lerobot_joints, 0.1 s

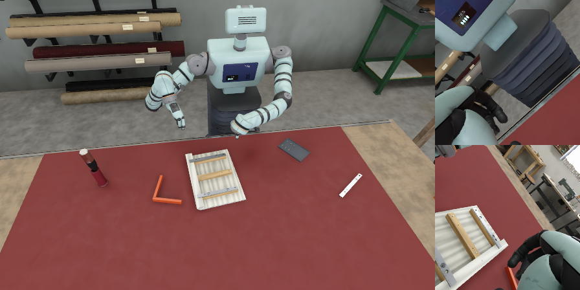R joints 39 57 19 120 120 -135 63, 471 -343 241, 0 0 -100, 94 34 0, 18, tips 13 18 91, 14 61 92, 5 37 62. L joints 91 8 -56 56 162 -141 -48, 441 -79 122, -6 -1 -100, 99 10 -6, 16, tips 14 -19 90, 14 -59 91, 5 -37 62. Torso joints 173. Base. Camera 1256 -292 981, -66 10 -75, 14 99 1
{"right_j1.pos": 38.5, "right_j2.pos": 57.0, "right_j3.pos": 18.7, "right_j4.pos": 120.3, "right_j5.pos": 119.9, "right_j6.pos": -135.4, "right_j7.pos": 62.9, "right_grip.pos": 23, "right_thumb_x.pos": 13.4, "right_thumb_y.pos": 17.9, "right_thumb_z.pos": 90.8, "right_index_x.pos": 13.9, "right_index_y.pos": 60.7, "right_index_z.pos": 91.8, "right_middle_x.pos": 5.1, "right_middle_y.pos": 36.7, "right_middle_z.pos": 62.2, "left_j1.pos": 91.0, "left_j2.pos": 8.1, "left_j3.pos": -55.8, "left_j4.pos": 55.6, "left_j5.pos": 162.1, "left_j6.pos": -141.4, "left_j7.pos": -48.4, "left_grip.pos": 20, "left_thumb_x.pos": 14.0, "left_thumb_y.pos": -19.3, "left_thumb_z.pos": 90.2, "left_index_x.pos": 14.1, "left_index_y.pos": -59.4, "left_index_z.pos": 91.0, "left_middle_x.pos": 5.0, "left_middle_y.pos": -36.7, "left_middle_z.pos": 62.2, "t1.pos": 172.8, "forward.pos": 0.0, "left.pos": 0.0, "turn_left.pos": 0.0}

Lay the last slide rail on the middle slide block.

{"right_j1.pos": 38.7, "right_j2.pos": 57.0, "right_j3.pos": 18.5, "right_j4.pos": 120.3, "right_j5.pos": 119.9, "right_j6.pos": -135.4, "right_j7.pos": 63.0, "right_grip.pos": 22, "right_thumb_x.pos": 13.0, "right_thumb_y.pos": 17.8, "right_thumb_z.pos": 91.1, "right_index_x.pos": 13.8, "right_index_y.pos": 60.7, "right_index_z.pos": 91.8, "right_middle_x.pos": 5.1, "right_middle_y.pos": 36.7, "right_middle_z.pos": 62.3, "left_j1.pos": 89.5, "left_j2.pos": 12.3, "left_j3.pos": -55.1, "left_j4.pos": 55.5, "left_j5.pos": 156.1, "left_j6.pos": -134.7, "left_j7.pos": -42.9, "left_grip.pos": 20, "left_thumb_x.pos": 14.1, "left_thumb_y.pos": -19.1, "left_thumb_z.pos": 90.2, "left_index_x.pos": 14.1, "left_index_y.pos": -59.6, "left_index_z.pos": 91.1, "left_middle_x.pos": 5.0, "left_middle_y.pos": -36.7, "left_middle_z.pos": 62.3, "t1.pos": 172.8, "forward.pos": -0.1, "left.pos": 0.1, "turn_left.pos": 0.0}
